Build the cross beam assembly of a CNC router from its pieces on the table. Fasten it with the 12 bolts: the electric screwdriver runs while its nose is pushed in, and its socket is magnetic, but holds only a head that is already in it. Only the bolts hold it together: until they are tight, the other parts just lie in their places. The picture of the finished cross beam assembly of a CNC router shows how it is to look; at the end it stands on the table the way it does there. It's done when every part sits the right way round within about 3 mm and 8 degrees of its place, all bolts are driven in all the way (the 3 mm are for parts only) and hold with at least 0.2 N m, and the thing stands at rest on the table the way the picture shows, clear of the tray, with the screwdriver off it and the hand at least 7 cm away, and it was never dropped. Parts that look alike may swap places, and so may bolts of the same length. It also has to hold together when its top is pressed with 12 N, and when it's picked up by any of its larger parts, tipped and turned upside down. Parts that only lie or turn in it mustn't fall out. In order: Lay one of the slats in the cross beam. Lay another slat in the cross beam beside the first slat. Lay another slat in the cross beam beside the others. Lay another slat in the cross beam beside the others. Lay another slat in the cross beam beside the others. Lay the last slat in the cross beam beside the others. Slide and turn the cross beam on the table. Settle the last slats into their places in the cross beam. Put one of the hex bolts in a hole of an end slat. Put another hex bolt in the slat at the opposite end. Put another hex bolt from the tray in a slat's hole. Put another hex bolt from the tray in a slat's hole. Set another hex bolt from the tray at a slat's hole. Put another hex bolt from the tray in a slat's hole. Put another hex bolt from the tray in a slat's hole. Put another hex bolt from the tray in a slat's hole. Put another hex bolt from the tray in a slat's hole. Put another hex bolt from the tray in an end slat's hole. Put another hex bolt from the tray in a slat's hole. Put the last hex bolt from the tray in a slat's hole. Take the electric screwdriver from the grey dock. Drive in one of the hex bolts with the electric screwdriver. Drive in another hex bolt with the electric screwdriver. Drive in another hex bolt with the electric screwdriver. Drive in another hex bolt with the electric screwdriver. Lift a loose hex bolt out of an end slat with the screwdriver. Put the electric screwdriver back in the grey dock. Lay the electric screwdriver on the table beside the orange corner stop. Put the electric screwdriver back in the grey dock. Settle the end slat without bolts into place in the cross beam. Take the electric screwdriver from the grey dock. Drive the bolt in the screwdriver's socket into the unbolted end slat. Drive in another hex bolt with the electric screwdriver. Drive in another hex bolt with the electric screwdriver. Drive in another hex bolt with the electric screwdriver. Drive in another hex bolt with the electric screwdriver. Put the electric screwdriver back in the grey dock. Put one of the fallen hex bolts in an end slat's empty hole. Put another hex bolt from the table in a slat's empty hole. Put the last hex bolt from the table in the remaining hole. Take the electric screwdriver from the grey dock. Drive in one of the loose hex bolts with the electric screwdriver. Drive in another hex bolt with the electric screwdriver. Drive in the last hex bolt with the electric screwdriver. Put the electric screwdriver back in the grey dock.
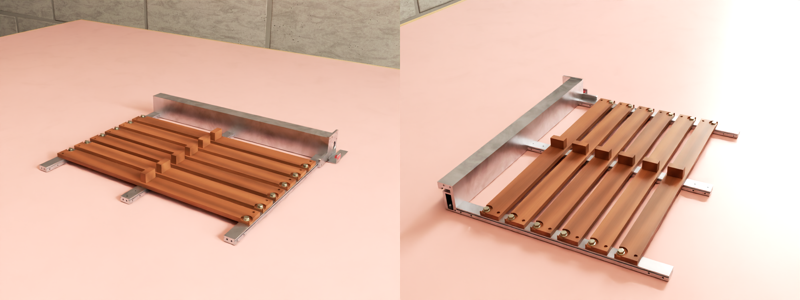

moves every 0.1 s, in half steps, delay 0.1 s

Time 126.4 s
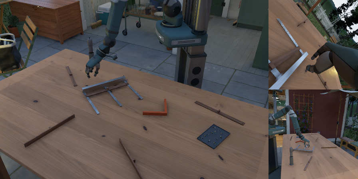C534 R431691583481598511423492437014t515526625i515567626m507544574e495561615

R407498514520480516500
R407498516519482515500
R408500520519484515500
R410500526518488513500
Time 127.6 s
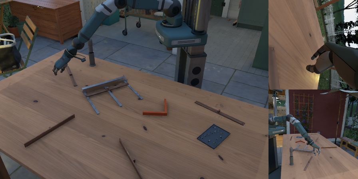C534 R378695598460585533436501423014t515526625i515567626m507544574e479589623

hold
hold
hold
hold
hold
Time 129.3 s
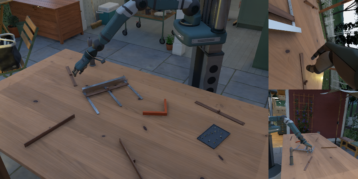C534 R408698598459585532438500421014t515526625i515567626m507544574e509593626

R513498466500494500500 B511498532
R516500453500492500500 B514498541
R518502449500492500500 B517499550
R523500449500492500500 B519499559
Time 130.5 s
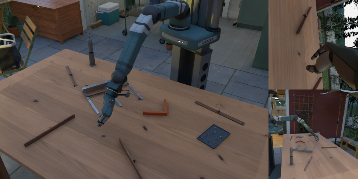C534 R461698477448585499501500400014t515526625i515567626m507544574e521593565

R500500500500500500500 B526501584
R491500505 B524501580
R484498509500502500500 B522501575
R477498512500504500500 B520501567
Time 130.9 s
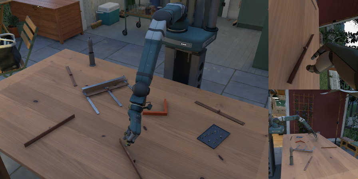C534 R493698447449585488523500403014t515526625i515567626m507544574e533594545

R467498515500506500500 B518501560
R458500516500506500500 B515501551
R452500517498508501500 B513500540
R445500516498510501500 B510500529
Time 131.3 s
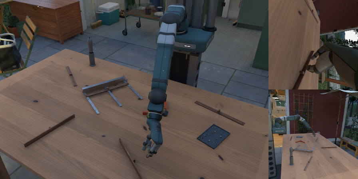C534 R513698433451585482534500406014t515526625i515567626m507544574e541593534

R437500518500510500500 B506500520
R438500520500510500500
R439498522500510500500
R446498518500508500500
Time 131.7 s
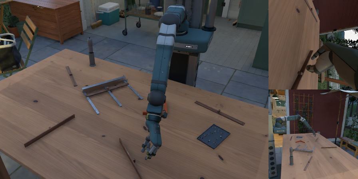C534 R507698432451585483531499405014t515526625i515567626m507544574e539593532

R461500512500506500500
R482500505
hold
hold
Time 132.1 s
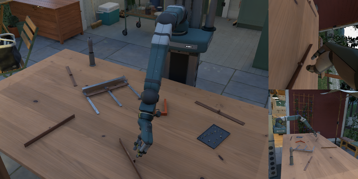C534 R501698434450585485528499404014t515526625i515567626m507544574e537593532

R502500499
hold
hold
hold
hold
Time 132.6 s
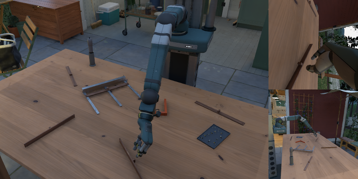C534 R501698434450585485528499404014t515526625i515567626m507544574e537593532

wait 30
Rt500502499i500499500
Rt501508494i500495501
Rt504517479i501489501
Rt505517464i502484499
Rt504508464
Ri501493499
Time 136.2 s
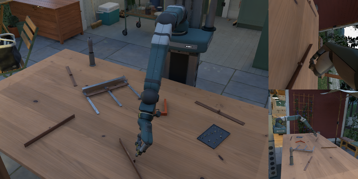C534 R501698434450585485528499404000t519544605i516557627m507544574e537593532

Rt500498490i501496499
Rt500499497i501496499
Ri500498499
Ri500499500
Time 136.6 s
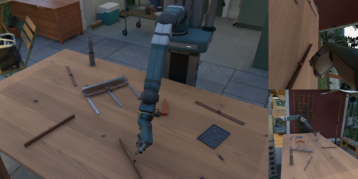C534 R501698434450585485528499404000t521545581i517549625m507544574e537593532

hold
R498502501498504496500
R494504506495514487500
R490506510495524478500
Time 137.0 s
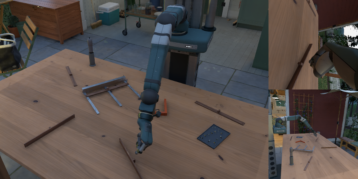C534 R501698434452586485526498403000t521544581i517548625m507544574e536593532

R489506508494526476500
R492506507492526477500
R493506508492526477500
R493504508494526476500
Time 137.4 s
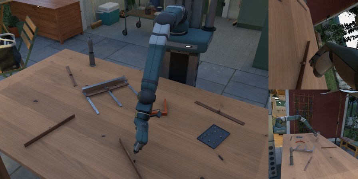C534 R500700436465593489505490401000t521544581i517548625m507544574e535594533

R492504507494526476500
R490506507492526477500
R491506509492526477500
R491506509492526477500
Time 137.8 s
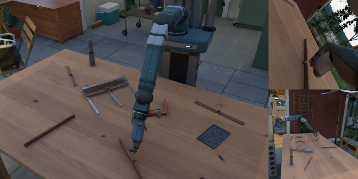C534 R498701438480597489483486402000t521544581i517548625m507544574e533594533

R491508509492526477500
R490516510494524480500
R491530512496514488500
R490536510498506496500
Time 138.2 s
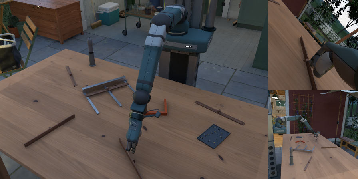C534 R497704440494599486464485408000t521544581i517548625m507544574e531594534

R488528502
R488516495500502500500
R490506494
R491502496
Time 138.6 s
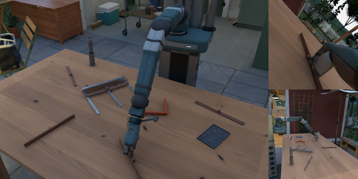C534 R495709440494599486462485409000t521544581i517548625m507544574e530600534

R491500496
R491500496
R492500498500502500500
R492494498
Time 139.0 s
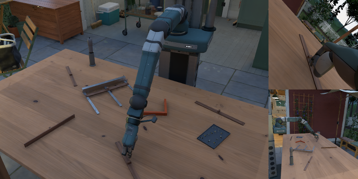C534 R493709439494599486461485409000t521544581i517548625m507544574e529602534

R495484498
R497476499500496504500
R502476499505486513500
R504478498508478519500
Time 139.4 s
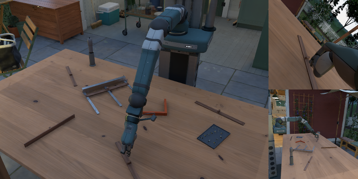C534 R492706439492599486464484408000t521544581i517548625m507544574e529600534

R504484498510476522500
R503484496508474523500
R505484497508474523500
R507486496508474523500
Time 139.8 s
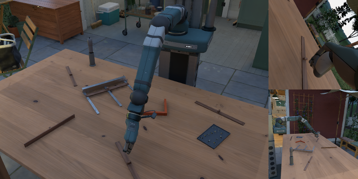C534 R492702438477597490484486402000t521544581i517548625m507544574e530597534

R507488496508474523500
R507490496508474523500
R506492494508476523500
R507492492508476523500
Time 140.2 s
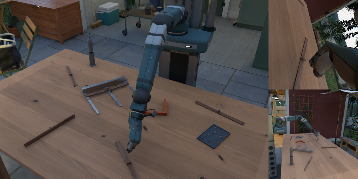C534 R493699437462592490506491401000t521544581i517548625m507544574e532594534

R509494486508474523500
R511496483508478519500
R512500480505484513500
R509500479501490506500
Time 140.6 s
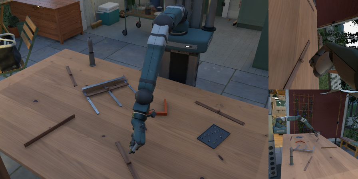C534 R494698434451586487524499403000t521544581i517548625m507544574e533595533

R505500488
R503500496500500500500
hold
hold
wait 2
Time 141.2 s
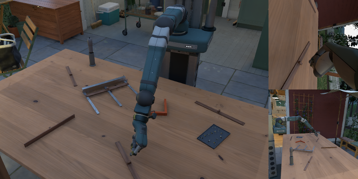C534 R495698432450585486526500404000t521544581i517548625m507544574e534598532

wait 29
R497500504499502498500
R487502509498510492500
R479504516496520484500
R475506518493526479500
R477506517491526480500
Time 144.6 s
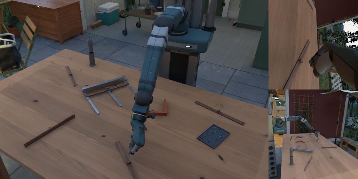C534 R493698434454588488518497402000t521544581i517548625m507544574e533597533

R480504518493526479500
R480504518493526479500
R480504518491526480500
R480506518491526480500
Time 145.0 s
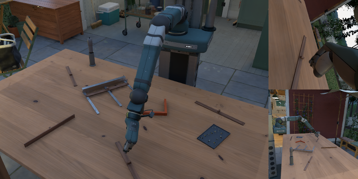C534 R489700438467594491498490401000t521544581i517548625m507544574e530596534

R480504518493526479500
R480504518493526479500
R481504519491526480500
R479506520491526480500
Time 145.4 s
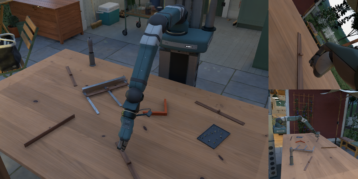C534 R485701442482598490473486405000t521544581i517548625m507544574e526595536

R473506526492526481500
R469510535493524483500
R461514546495520491500
R459520547499512498500
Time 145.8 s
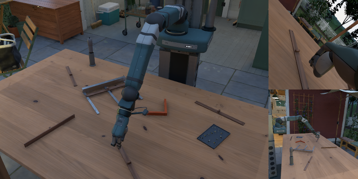C534 R480703448493599487454485413000t521544581i517548625m507544574e522594538

R471534534500506500500
R488542520
R504534512
R514520509
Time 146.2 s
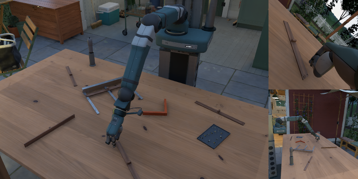C534 R475710455493599487450485415000t521544581i517548625m507544574e520597539

R512510505
R511502503500498500500
R522500511
R535500518500496500500
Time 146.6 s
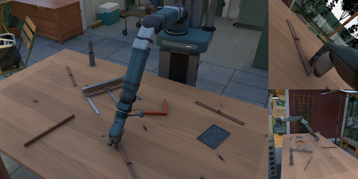C534 R477712456493599487451485414000t521544581i517548625m507544574e520597539

R542500518500494500500
R543500517500494500500
R543500516500494500500
R545500512500494500500
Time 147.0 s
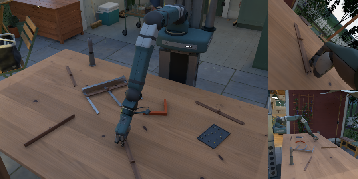C534 R486712460493599486454485413000t521544581i517548625m507544574e523592538

R547500511502494499500
R546500509502494499500
R548500508500494500500
R548500506500494500500
